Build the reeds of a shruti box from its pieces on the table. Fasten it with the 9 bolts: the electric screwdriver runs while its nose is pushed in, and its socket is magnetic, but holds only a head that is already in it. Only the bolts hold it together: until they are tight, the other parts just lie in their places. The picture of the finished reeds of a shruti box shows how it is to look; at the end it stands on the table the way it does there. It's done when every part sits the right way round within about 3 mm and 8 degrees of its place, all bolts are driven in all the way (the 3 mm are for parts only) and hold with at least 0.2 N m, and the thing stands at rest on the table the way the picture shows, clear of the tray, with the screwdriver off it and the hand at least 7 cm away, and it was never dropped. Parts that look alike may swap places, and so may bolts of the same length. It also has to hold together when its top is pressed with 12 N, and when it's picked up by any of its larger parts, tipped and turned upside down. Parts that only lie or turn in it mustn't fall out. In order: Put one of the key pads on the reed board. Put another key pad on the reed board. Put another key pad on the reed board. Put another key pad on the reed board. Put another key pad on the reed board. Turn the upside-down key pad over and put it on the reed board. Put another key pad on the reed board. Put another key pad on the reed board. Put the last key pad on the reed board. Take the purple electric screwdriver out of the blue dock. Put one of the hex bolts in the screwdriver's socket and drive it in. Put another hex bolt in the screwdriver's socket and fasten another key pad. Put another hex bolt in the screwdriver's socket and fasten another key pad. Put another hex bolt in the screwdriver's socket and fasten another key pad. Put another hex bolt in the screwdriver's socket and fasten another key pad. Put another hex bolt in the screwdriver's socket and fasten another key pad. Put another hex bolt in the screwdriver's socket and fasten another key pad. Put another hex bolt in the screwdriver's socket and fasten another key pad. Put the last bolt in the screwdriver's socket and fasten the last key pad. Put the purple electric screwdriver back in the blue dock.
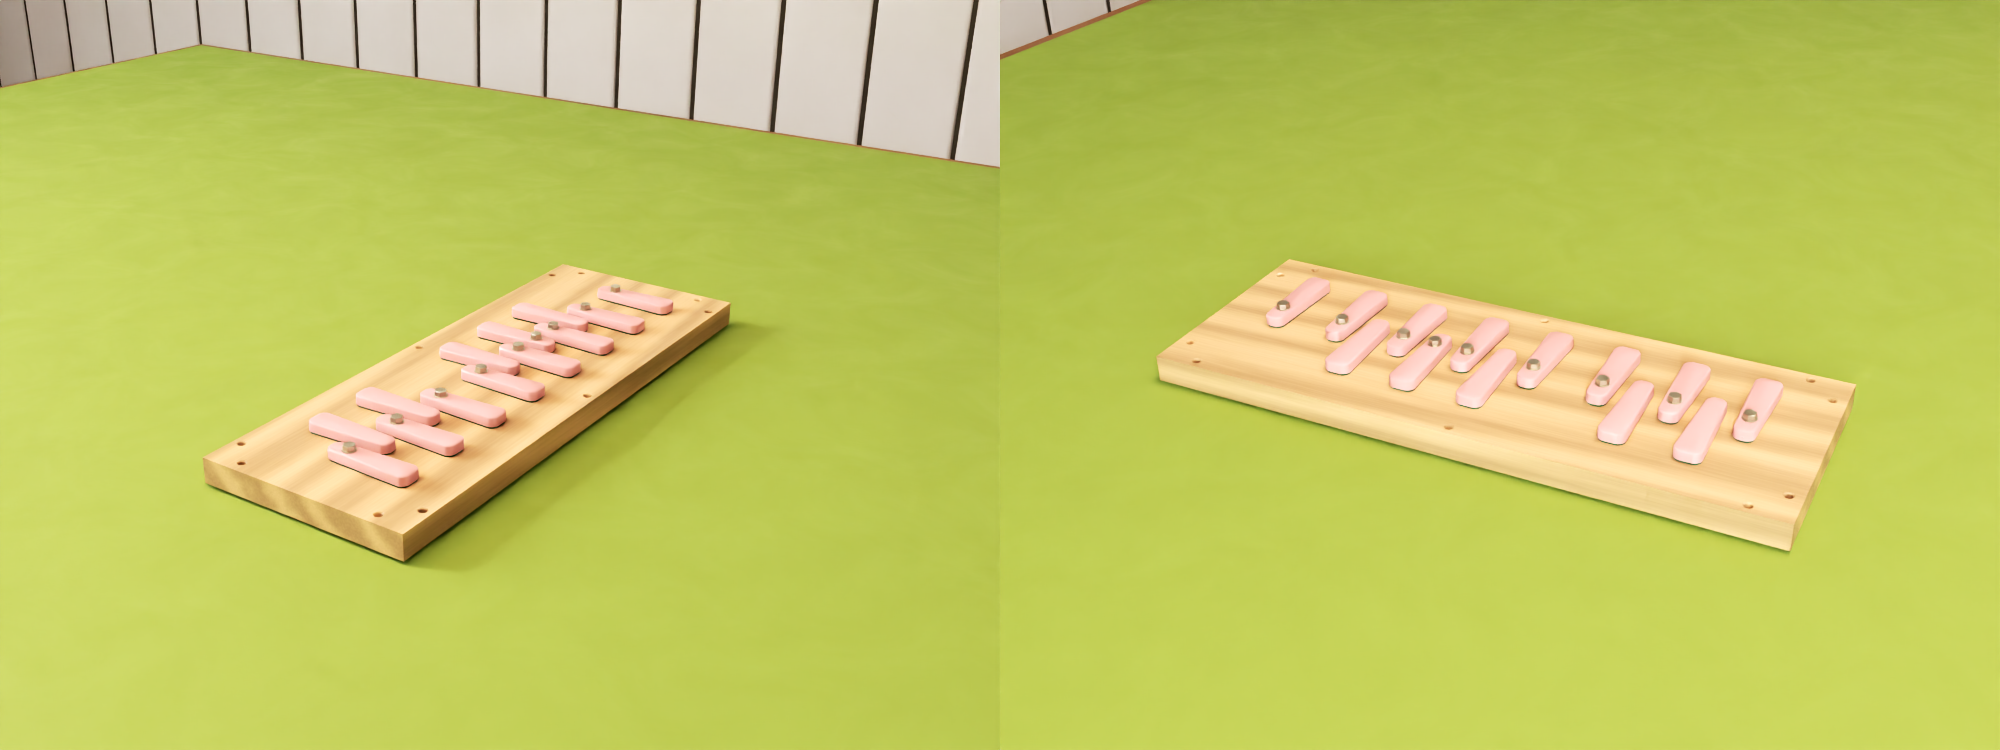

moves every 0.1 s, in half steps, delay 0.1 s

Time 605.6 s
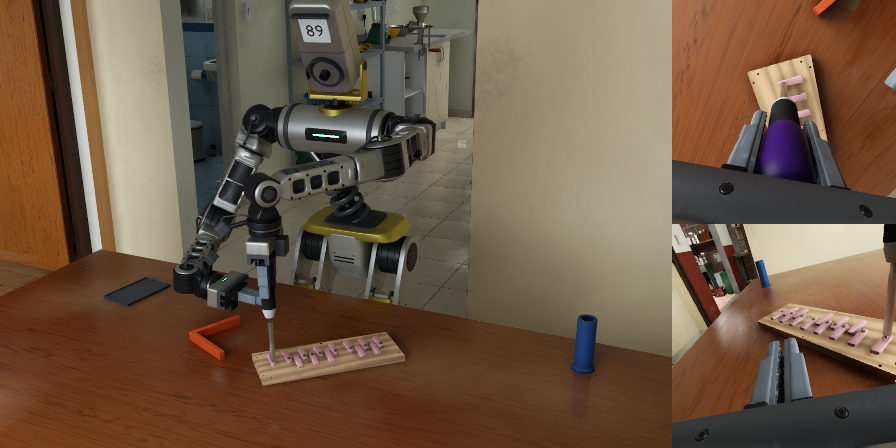C519 R459683651592514463462501407004e415667743 L461660614500600500519500598034e522601652

R581526447519510540500 L500518500
R578532452519510540500e525480446 L500520500
R573536456517510539500 L500520500
R562538463512508530500 L500522500
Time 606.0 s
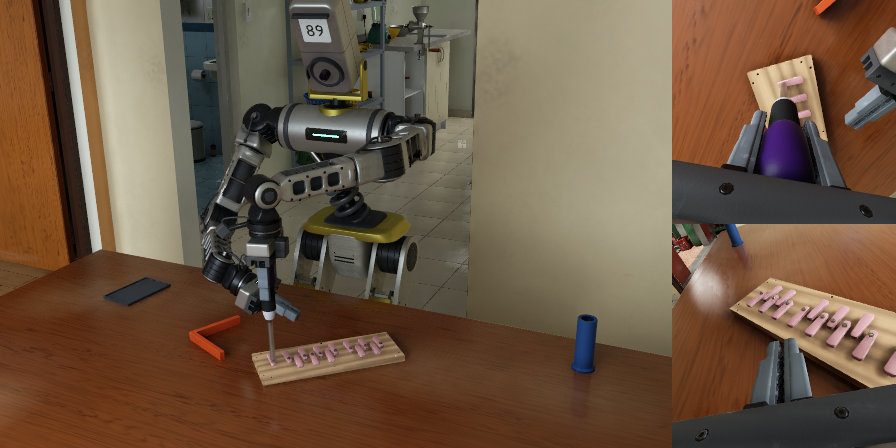C519 R476688641582543462457501410004e419663733 L461661614500600500519500598034e522602652

R546540471507506519500
R531540483
R516534490
R507526494
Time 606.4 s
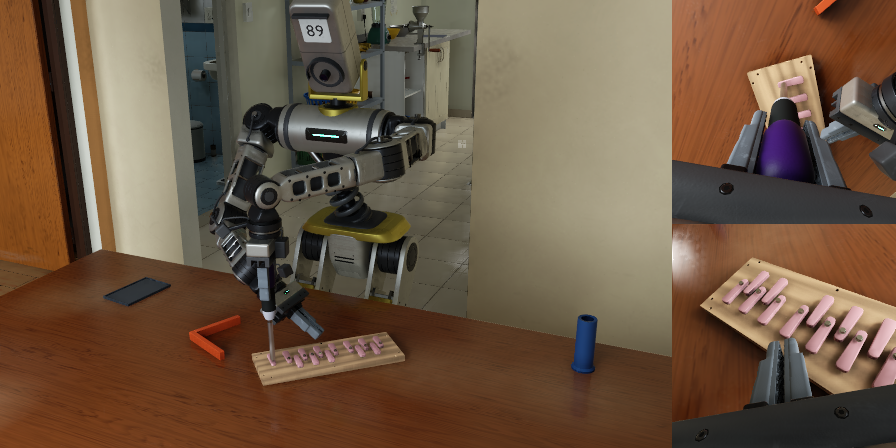C519 R486696635572557461453500412004e426660725 L461661614500600500519500598034e522602652

R501516498
R500512500
R498512501502500501500
hold
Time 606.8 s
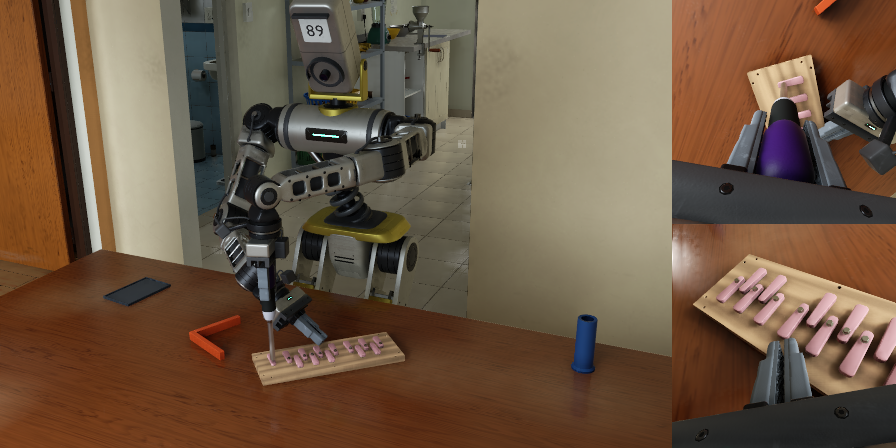C519 R488699634573556461453499412004e428660724 L461661614500600500519500598034e522602652

hold
hold
hold
hold
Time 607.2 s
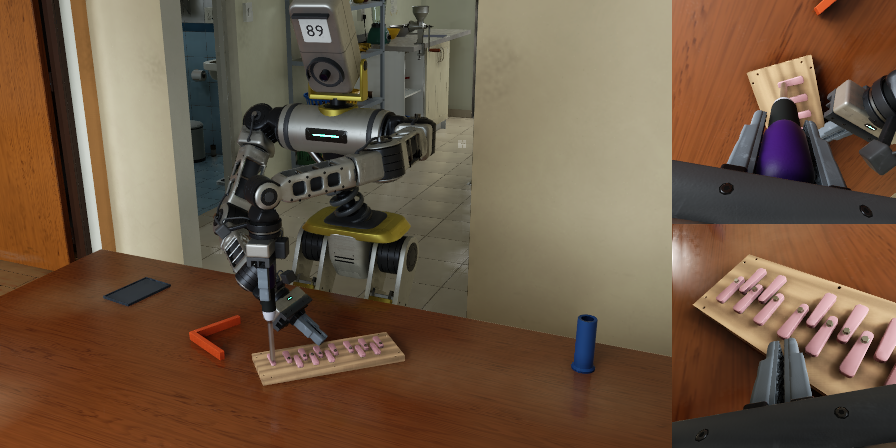C519 R488699634573556461453500412004e428660724 L461661614500600500519500598034e522602652

hold
hold
hold
hold
